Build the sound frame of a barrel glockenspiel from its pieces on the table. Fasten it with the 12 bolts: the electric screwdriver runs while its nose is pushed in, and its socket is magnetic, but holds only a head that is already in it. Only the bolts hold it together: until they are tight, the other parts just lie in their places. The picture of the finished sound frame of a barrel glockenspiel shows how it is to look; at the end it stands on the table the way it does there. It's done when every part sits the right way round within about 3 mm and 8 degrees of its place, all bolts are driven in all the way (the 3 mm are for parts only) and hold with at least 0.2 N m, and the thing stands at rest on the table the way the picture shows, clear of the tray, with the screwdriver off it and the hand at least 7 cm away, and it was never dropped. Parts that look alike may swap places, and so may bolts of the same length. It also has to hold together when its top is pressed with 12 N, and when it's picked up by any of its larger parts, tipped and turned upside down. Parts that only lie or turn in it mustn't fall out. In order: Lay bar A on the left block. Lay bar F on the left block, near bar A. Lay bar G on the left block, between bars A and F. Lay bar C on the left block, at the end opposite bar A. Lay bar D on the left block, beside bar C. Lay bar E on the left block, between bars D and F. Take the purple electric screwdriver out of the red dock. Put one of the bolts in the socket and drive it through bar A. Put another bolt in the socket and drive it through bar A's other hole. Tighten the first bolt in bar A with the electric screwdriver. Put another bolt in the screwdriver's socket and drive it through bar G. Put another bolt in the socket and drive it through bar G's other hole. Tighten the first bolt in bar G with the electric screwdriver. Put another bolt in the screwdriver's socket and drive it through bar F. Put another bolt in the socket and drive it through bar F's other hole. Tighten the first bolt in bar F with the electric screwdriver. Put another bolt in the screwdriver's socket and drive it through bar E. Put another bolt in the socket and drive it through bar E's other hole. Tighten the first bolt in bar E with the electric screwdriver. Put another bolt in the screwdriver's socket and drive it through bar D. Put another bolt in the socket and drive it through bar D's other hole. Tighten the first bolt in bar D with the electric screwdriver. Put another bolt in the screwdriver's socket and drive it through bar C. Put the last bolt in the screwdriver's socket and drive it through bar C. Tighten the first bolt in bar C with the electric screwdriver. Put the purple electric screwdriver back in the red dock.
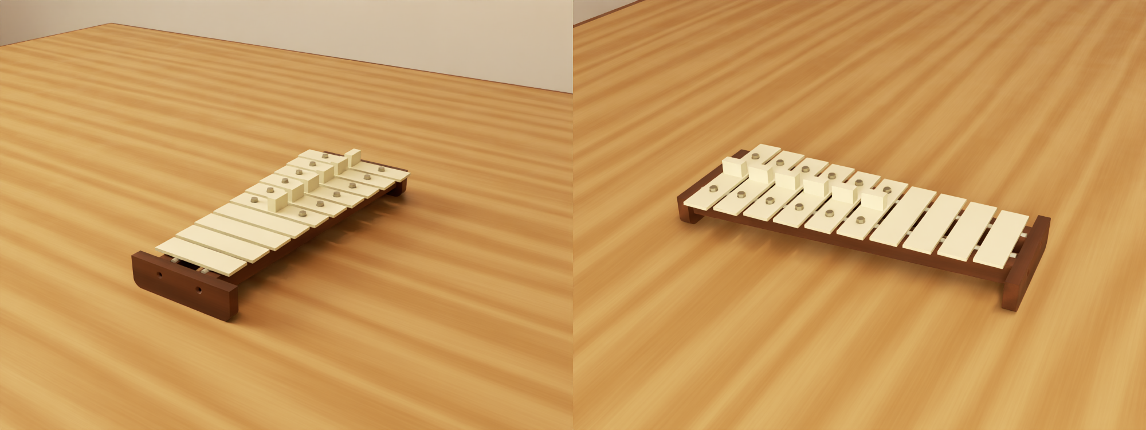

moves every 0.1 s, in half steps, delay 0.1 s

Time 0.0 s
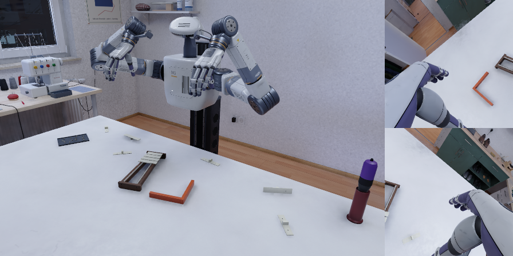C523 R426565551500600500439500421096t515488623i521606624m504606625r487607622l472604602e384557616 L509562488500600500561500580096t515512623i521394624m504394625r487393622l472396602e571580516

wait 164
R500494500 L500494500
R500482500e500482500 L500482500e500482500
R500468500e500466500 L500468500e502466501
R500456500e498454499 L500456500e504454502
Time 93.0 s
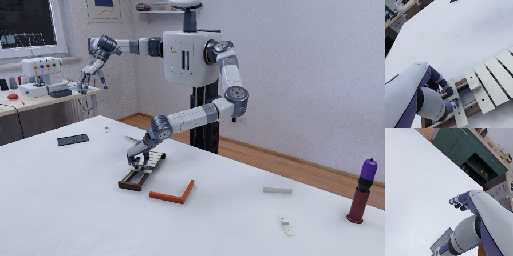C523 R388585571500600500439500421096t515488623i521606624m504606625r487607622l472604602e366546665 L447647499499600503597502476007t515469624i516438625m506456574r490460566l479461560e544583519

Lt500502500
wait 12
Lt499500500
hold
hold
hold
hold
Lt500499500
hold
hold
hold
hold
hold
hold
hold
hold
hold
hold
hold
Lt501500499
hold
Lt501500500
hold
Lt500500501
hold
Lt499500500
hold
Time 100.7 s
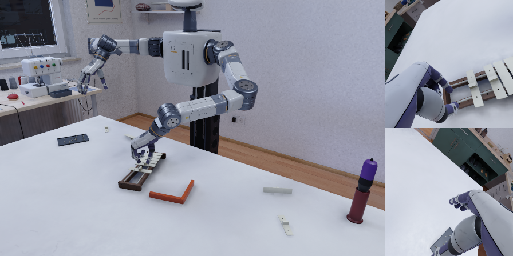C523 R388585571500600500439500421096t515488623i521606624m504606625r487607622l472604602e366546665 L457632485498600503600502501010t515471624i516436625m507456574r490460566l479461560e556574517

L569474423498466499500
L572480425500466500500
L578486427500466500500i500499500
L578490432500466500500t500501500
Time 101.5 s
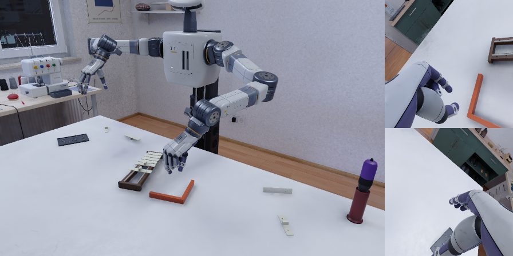C523 R388585570500600500439500421096t515488623i521606624m504606625r487607622l472604602e366546665 L490625454498600501587501550012t515472624i515435625m507456574r490460566l479461560e573566519

L596500446498466499500
L598498447498468499500i500499500
L600500452500468500500
L600504456500466500500t501501500
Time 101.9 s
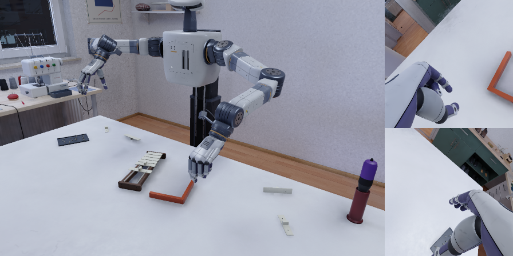C523 R388585571500600500439500421096t515488623i521606624m504606625r487607622l472604602e366546665 L511624442498600500572501569012t515472624i515434625m507456574r490460566l479461560e580564522

L600508461499466497500
L601510464499466497500t500501500i500499500
L604514467500466500500e524486510
L603514469500466500500
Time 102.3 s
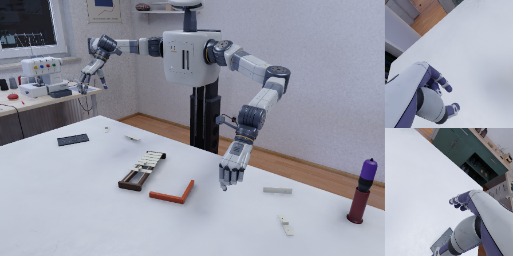C523 R388585571500600500439500421096t515488623i521606624m504606625r487607622l472604602e366546665 L533626434499600500552501585013t515473624i515433625m507456574r490460566l479461560e586562525

L606514472499464497500
L607520479501464498500
L603522484500464500500
L599526489500462500500
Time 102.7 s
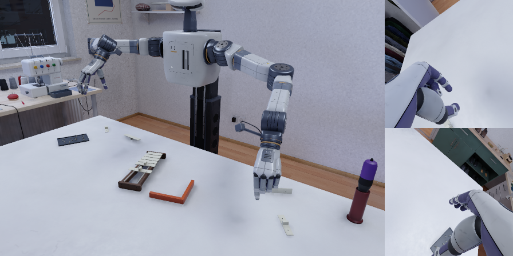C523 R388585571500600500439500421096t515488623i521606624m504606625r487607622l472604602e366546665 L556630429499600500528500596014t515473624i515433625m507456574r490460566l479461560e590561528

L579528493499466497500
L562530499499470497500
L541528501501476498500
L527526503501482498500
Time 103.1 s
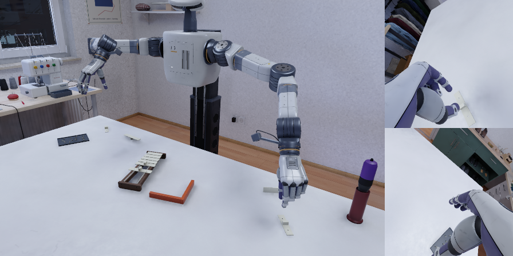C523 R388585571500600500439500421096t515488623i521606624m504606625r487607622l472604602e366546665 L572636428500600500504500600014t515473624i515433625m507456574r490460566l479461560e591562529

L513522501500490500500
L506520501500496500500
L502514501500498500500
L502508501
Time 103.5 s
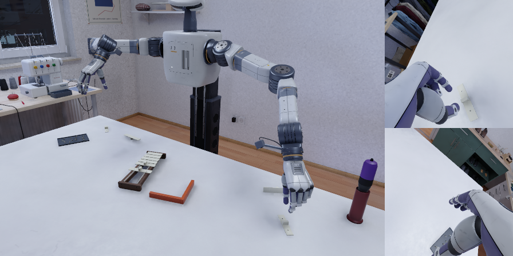C523 R388585571500600500439500421096t515488623i521606624m504606625r487607622l472604602e366546665 L575640429499600500497500600014t515473624i515433625m507456574r490460566l479461560e590563528

hold
hold
hold
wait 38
L498504499
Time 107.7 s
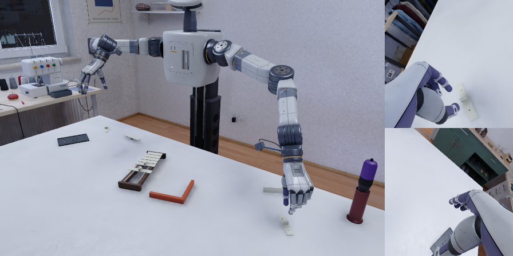C523 R388585571500600500439500421096t515488623i521606624m504606625r487607622l472604602e366546665 L575641429499600500497500600014t515473624i515433625m507456574r490460566l479461560e590564528

L499512497
L498520495500502500500
L496530494500504500500
L497536497
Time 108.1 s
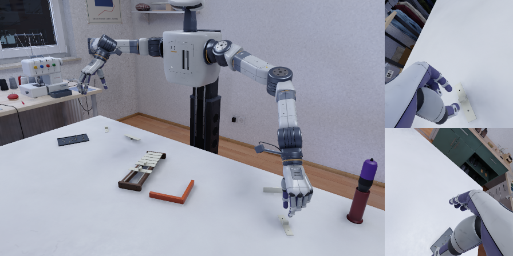C523 R388585571500600500439500421096t515488623i521606624m504606625r487607622l472604602e366546665 L574645428499600500498500600014t515473624i515433625m507456574r490460566l479461560e587566527

L499536497500502500500
L501530498
L500526500
L500520500
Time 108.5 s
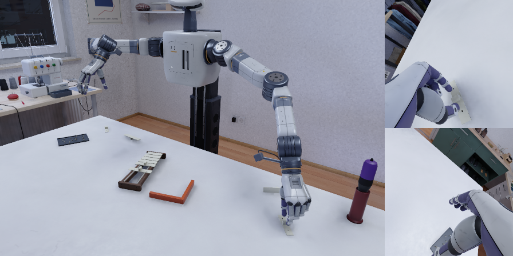C523 R388585571500600500439500421096t515488623i521606624m504606625r487607622l472604602e366546665 L574652427499600500499500600014t515473624i515433625m507456574r490460566l479461560e584571526

L498514499
L500508500
hold
hold
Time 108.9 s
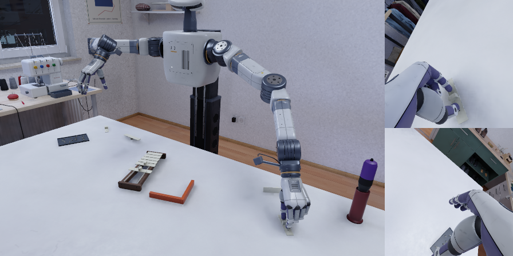C523 R388585571500600500439500421096t515488623i521606624m504606625r487607622l472604602e366546665 L574654428500600500499500600014t515473624i515433625m507456574r490460566l479461560e583572526

L500500500
Lt500495500i500504500
hold
Lt500495500i500504500
Lt500496500i500504500
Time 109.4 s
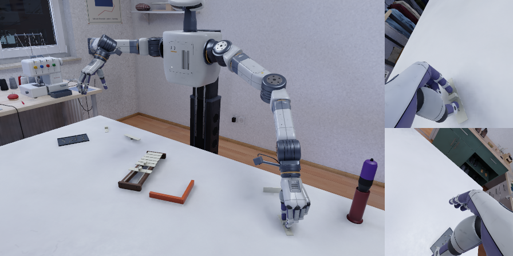C523 R388585571500600500439500421096t515488623i521606624m504606625r487607622l472604602e366546665 L574654427500600500499500600008t515469624i515436625m507456574r490460566l479461560e583572526

Lt500496500i500504500
Lt500496500i500504500
Lt500496500i501505500
Lt500496500i501505500
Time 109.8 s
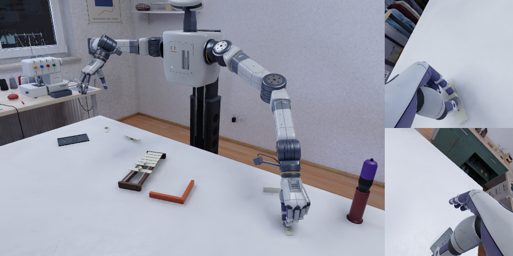C523 R388585571500600500439500421096t515488623i521606624m504606625r487607622l472604602e366546665 L574654427500600500499500600001t515464624i516441625m507456574r490460566l479461560e583572526

Lt500496500i501505500
Lt500499500i500503500
Lt500496498i500505498m500500499r500500499l500500499
Lt501493497i501507497m500500497r500500497l501500497
hold
Lt500492498i501507498m500500497r500500497
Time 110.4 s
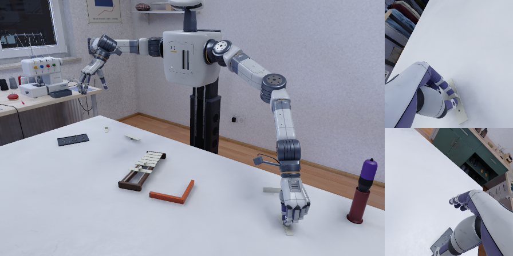C523 R388585571500600500439500421096t515488623i521606624m504606625r487607622l472604602e366546665 L574654427500600500499500600000t515463624i516444625m507456572r490460564l479461558e583572526

Lm500500497r500500497l500500497
Lm500500497
Lt501492498m500500497r500500497
Lm500500497r500499497l500499498
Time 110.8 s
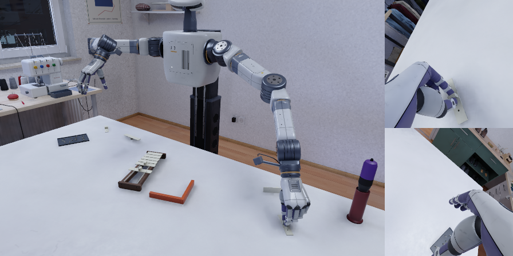C523 R388585571500600500439500421096t515488623i521606624m504606625r487607622l472604602e366546665 L574654428500600500499500600000t515462624i516444626m507456568r490460561l479461555e583572526

Lm500500497
Lm500500497
Li501508498r500499499l500499499
hold
L497490501l500499499
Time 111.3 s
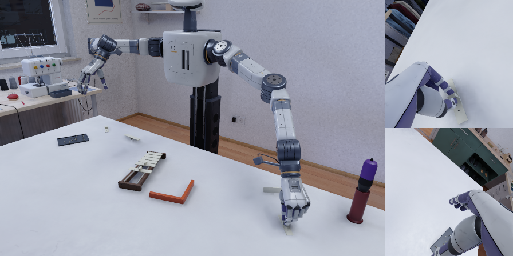C523 R388585571500600500439500421096t515488623i521606624m504606625r487607622l472604602e366546665 L574654428500600500499500600000t515462624i516444626m507456565r490459558l479460553e583572526

L495476502500502500500r499499499
L485462509498510499500
L471454520498520499500
L453454532500530500500e539458515
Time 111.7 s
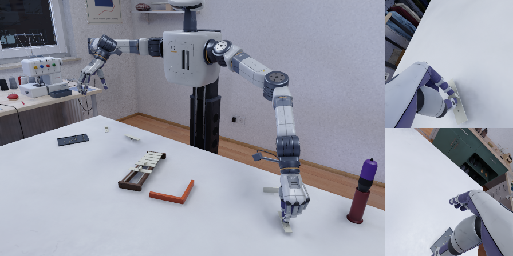C523 R388585570500600500439500421096t515488623i521606624m504606625r487607622l472604602e366546665 L572648429500600499504501600000t515462624i516444626m507456565r490458557l478459552e588567528

L437456540500536500500
L424462548500536500500
L418466553502536501500
L412470557501536503500
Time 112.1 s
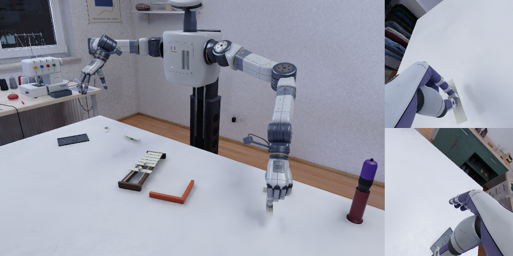C523 R388585571500600500439500421096t515488623i521606624m504606625r487607622l472604602e366546665 L558639438500600499529501596000t515462624i516444626m507456565r490458557l478459552e595559532

L408476556499536502500
L411480555499534502500
L411482555501534503500
L410484556502532501500
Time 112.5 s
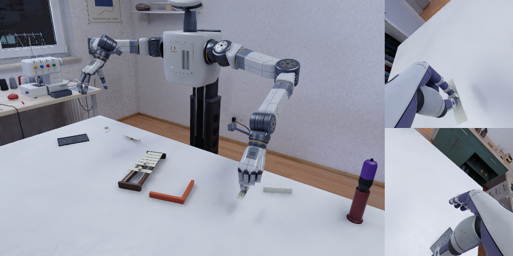C523 R388585571500600500439500421096t515488623i521606624m504606625r487607622l472604602e366546665 L539634449499600498553502585000t515462624i516444626m507456565r490458557l478459552e597558533

L410488556500532500500
L410490556499532502500
L410494556501532503500
L414496556502532501500e479508484
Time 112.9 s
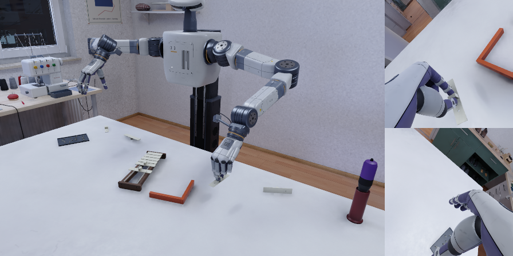C523 R388585571500600500439500421096t515488623i521606624m504606625r487607622l472604602e366546665 L519632462499600498571502570000t515462624i516444626m507456565r490458557l478459552e595560531

L413498558500532500500
L414498556499532502500
L412498555501532503500t501493498
L411498555499532502500
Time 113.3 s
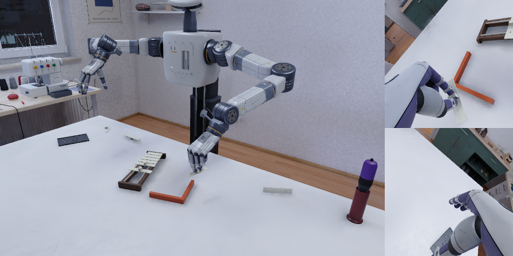C523 R388585571500600500439500421096t515488623i521606624m504606625r487607622l472604602e366546665 L500631474498600499586503551000t515462624i516444626m507456565r490458557l478459552e588563527

L412500555500532500500
L411504559500532500500
L411508559501534503500
L412510557501534503500e438524477
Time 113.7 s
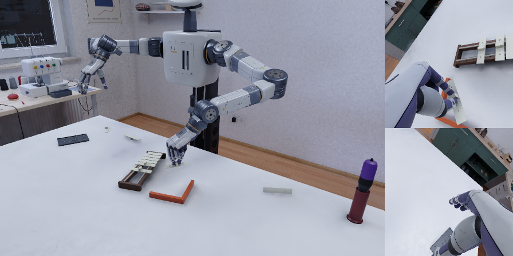C523 R388585571500600500439500421096t515488623i521606624m504606625r487607622l472604602e366546665 L481632486497600499596503529000t515462624i516444626m507456565r490458557l478459552e578569523

L409512554499536502500
L412516551499536502500
L419520550500538500500
L434520541500534500500
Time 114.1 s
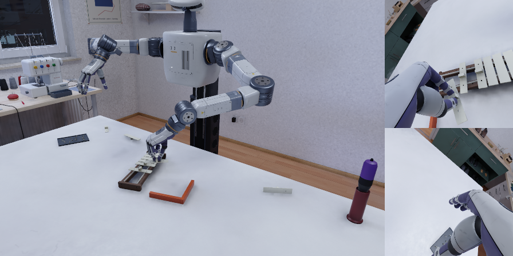C523 R388585571500600500439500421096t515488623i521606624m504606625r487607622l472604602e366546665 L462635497496600500600504502000t515462624i516444626m507456565r490458557l478459552e563575519

L449520532501530503500
L466520522501524503500
L478518516499518502500
L487516510500512500500
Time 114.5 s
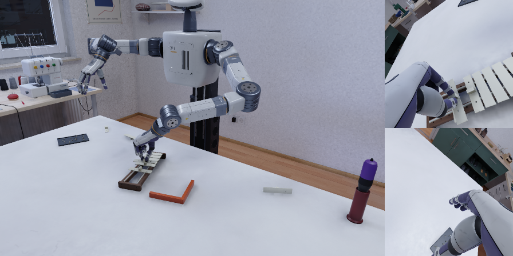C523 R388585571500600500439500421096t515488623i521606624m504606625r487607622l472604602e366546665 L451639504495600501598505481000t515462624i516444626m507456565r490458557l478459552e553579518

L494516504500508500500
L497512501
L497508501
L499504502
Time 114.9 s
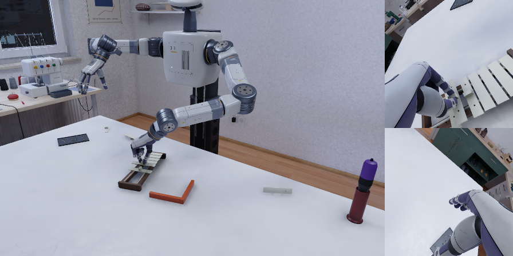C523 R388585571500600500439500421096t515488623i521606624m504606625r487607622l472604602e366546665 L450642504495600501597505476000t515462624i516444626m507456565r490458557l478459552e551581519

hold
hold
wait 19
L500502500
L500504500
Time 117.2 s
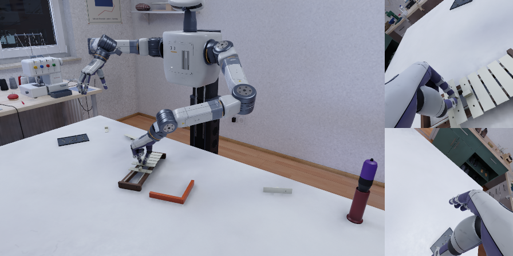C523 R388585571500600500439500421096t515488623i521606624m504606625r487607622l472604602e366546665 L450643505495600501597505476000t515462624i516444626m507456565r490458557l478459552e551581519

L500508500
L500512500e496498498
L500512500i502508497
L500510500
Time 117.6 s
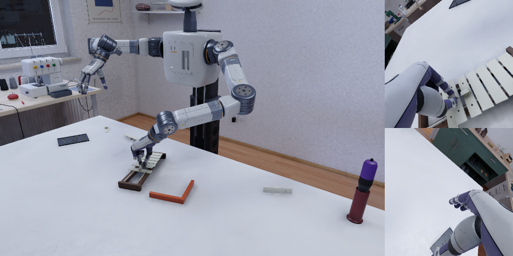C523 R388585571500600500439500421096t515488623i521606624m504606625r487607622l472604602e366546665 L450645505495600501597505476000t515462624i516444626m507456565r490458557l478459552e551581519

L501510503500502500500i501508497
L502508501
L500504500
L500502500
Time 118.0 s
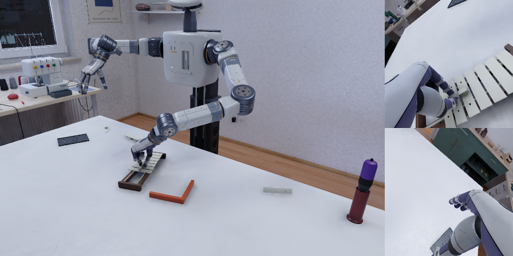C523 R388585571500600500439500421096t515488623i521606624m504606625r487607622l472604602e366546665 L450647505495600501597505475000t515462625i516444626m507456565r490458557l478459552e551582519

L500502500
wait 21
Lt501495498i501505498
Lt500499500i500502500
Lt500501500i500499500
Lt500504500i500497500
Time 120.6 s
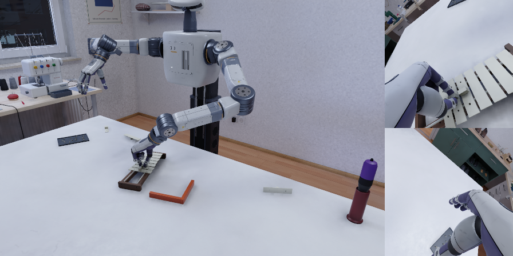C523 R388585571500600500439500421096t515488623i521606624m504606625r487607622l472604602e366546665 L450647505495600501597505475000t515463625i516443626m507456565r490458557l478459552e551582519

Lt500506500i499495499m500500501
Lt500508500i499492499m500499503r500500503l500501502
Lt500508500i499494500m500500504r500500504l501503503
Lt500507500i500497500m500500504r500501503l501502505
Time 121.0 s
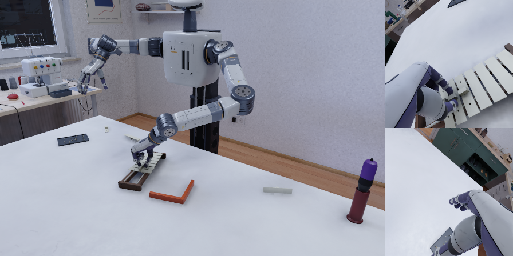C523 R388585571500600500439500421096t515488623i521606624m504606625r487607622l472604602e366546665 L450647505495600501597505475008t515469624i515436625m507455567r490458560l478460554e551582519

Lt500506500m499500504r500500502
Lr500500502l500500503
Lt500502500r500500502l500500503
Lm500500502r500500502l500500502
Lt500500501r500500502
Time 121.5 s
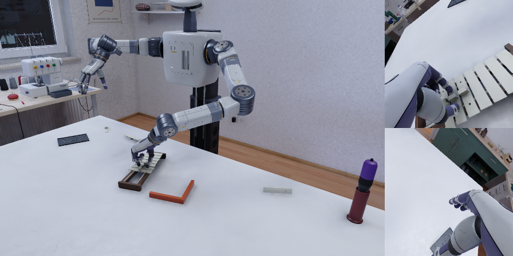C523 R388585571500600500439500421096t515488623i521606624m504606625r487607622l472604602e366546665 L450647505495600501597505475013t515473624i516436625m506456572r490458563l478461559e551582519

Lt500499501m500500502l500500501
Lr500501501
L500502500t500498500m500500501r500501501
Lm500501501
Lt500498500r500501501
hold
Lt500497499
hold
Lt500497499
hold
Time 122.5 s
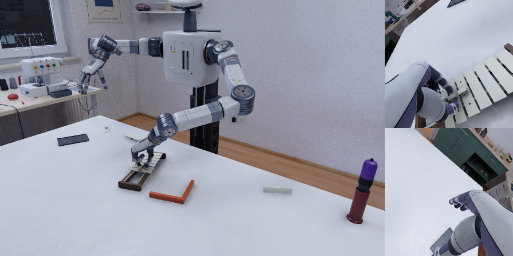C523 R388585571500600500439500421096t515488623i521606624m504606625r487607622l472604602e366546665 L450647505495600501597505475008t515470624i516436625m506457574r490460566l478461560e551582519

hold
hold
hold
hold
hold
Lt500500501
hold
hold
hold
hold
Lt500501500
hold
hold
hold
hold
Lt500502500
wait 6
Lt500502500
hold
hold
Lt500502500
hold
hold
hold
Lt500502501
hold
hold
hold
Lt501501501
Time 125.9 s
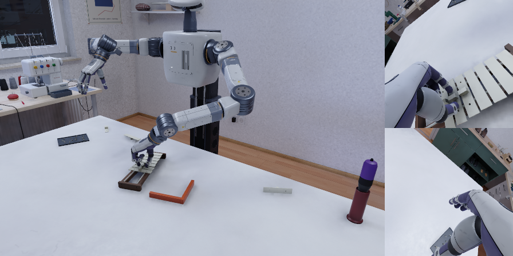C523 R388585571500600500439500421096t515488623i521606624m504606625r487607622l472604602e366546665 L450647505495600501597505475009t515470625i516436625m506457574r490460566l478461560e551582519

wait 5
Lt500501500
hold
hold
Lt500502499
hold
hold
Lt500501500
hold
Lt500501501
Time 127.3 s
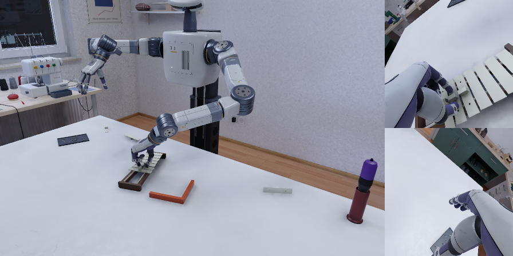C523 R388585571500600500439500421096t515488623i521606624m504606625r487607622l472604602e366546665 L450647505495600501597505475010t515471624i516436625m506457574r490460566l478461560e551582519

hold
Lt500500501
hold
hold
hold
hold
hold
hold
hold
hold
hold
hold
Lt499500500
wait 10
Lt500500499
hold
Rm500499500
Ri498500500m500488501r500493501l500499501
Ri496500500m500457488r500467498l502482507
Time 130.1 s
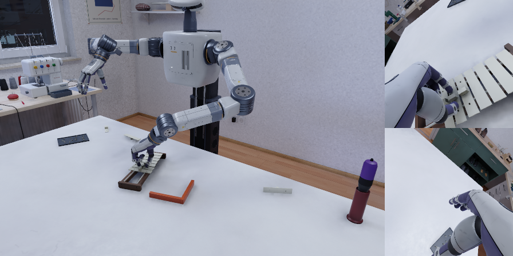C523 R388585571500600500439500421096t515488623i521606624m504606625r487607622l472604602e366546665 L450647505495600501597505475009t515470624i516436625m506457574r490460566l478461560e551582519

Ri495500500m502442464r502438474l505451500
Ri496500500m502454454r502444453l507437475 Lt500500501
Rm502478464r503467451l505454452
Rl503482460
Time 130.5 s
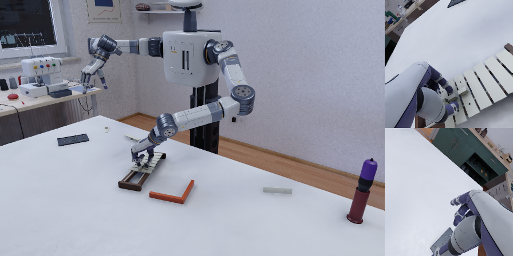C523 R388585571500600500439500421073t515488623i516605624m506546587r490543588l477546594e366546665 L450647505495600501597505475009t515471624i516436625m506457574r490460566l478461560e551582519

Rm500498493
Rm500500495l500502495
Rr500500498l500501497
hold
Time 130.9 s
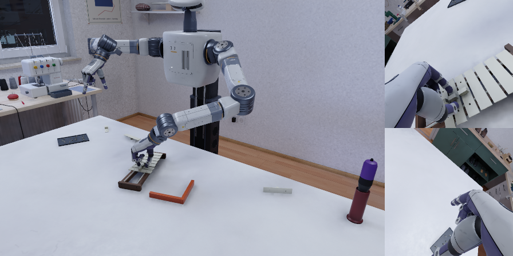C523 R388585571500600500439500421072t515488623i515605624m506543575r490539570l478539562e366546665 L450647505495600501597505475009t515470625i516436625m506457574r490460566l478461560e551582519

R500502500t500504501i500492501r500501497l501500498 L500500500
R508512506t500512501i500483501 L500488500
R519524511t500511501i500484501 L502470501
R533536519t500513500i500487500 L502446501
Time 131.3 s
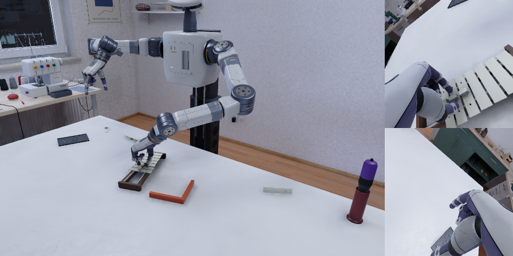C523 R390587572500600500439500421055t515497624i515590625m506544574r490540567l479540560e366547666 L450644505495600501597505475009t515470625i516436625m506457574r490460566l478461560e551581519

R544548524t500512500i500486500 L504432502500498500500
R553560530t500513500i500487500 L508420501
R556570531t500513500i500489500e501526498 L510414502501498498500
R557576534t500512500i500495500 L514408504501496498500e521456487
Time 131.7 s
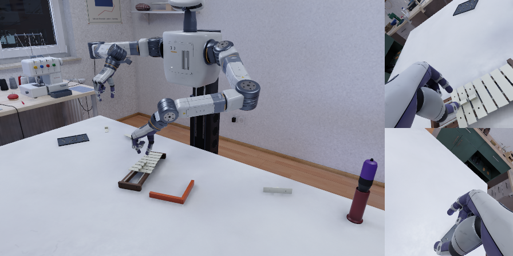C523 R401600578500600500439500421033t515512624i515576625m506544574r490540567l479540560e366553666 L452627505496600501597505477009t515471625i516436625m506457574r490460566l478461560e555574516

R555576533t500502500i500497500r500500499 L518408508501496498500
R553578534t501511499i501487498m500500498r500500497l500500498 L523410508501496498500
R552582531t502523495i503474493m500500497 L525412507499496497500
R549584528t503531491i504470489m500500497r500500497l500500497e509548484 L528412506499496497500
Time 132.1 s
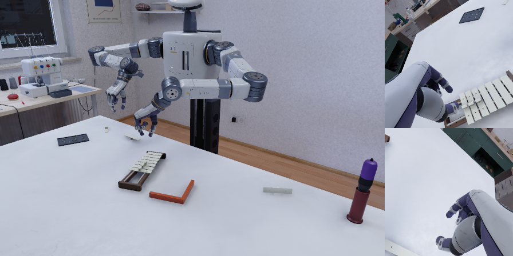C523 R412617585500600500439500421013t516525623i517562623m506544572r490540565l479540558e368562664 L456608507497600500598503480009t515471625i516436625m506457574r490460566l478461560e561565515

R545582526t499496501i498511502m500500502r500500501l500500501 L532414507501494498500
R540574524t498484504m500500502r500500502 L534424508501494498500
R532566521500502500500 L534438508502494496500
R521554511m500500501 L527454508
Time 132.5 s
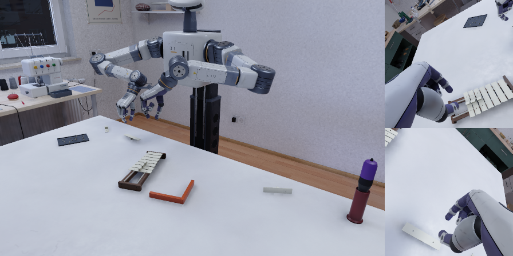C523 R421633590500600500439500421020t515523624i515571625m506544573r490540566l478540559e370573661 L463592509498600500599502484009t515471625i516436625m506457574r490460566l478461560e567559515

R513544506l500499501 L522466505499496497500
R505530502e504510495 L516476503499496497500
R502520501 L512482503
R499510497 L505490502501498498500
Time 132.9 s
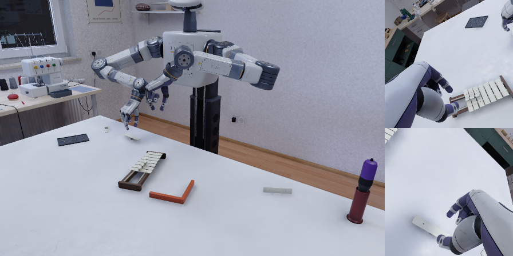C523 R423640591500600500439500421023t515520625i515573625m506543574r490540566l478539560e372577660 L467586510500600500599500486009t515471625i516436625m506457574r490460566l478461560e570556516

R500506500 L504496502
hold
R500502500
hold
hold
